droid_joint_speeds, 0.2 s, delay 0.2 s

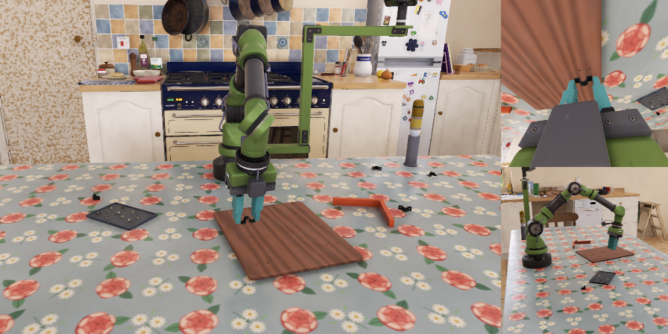R joints -4 44 -7 80 -24 85 -40, 454 -15 65, -25 -6 -97, 24 -97 0, 32. Camera 1259 -83 433, -95 9 -31, 9 100 1

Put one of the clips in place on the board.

[0.02, 0.08, 0.01, -0.01, 0.03, -0.07, 0.02, 0.76]
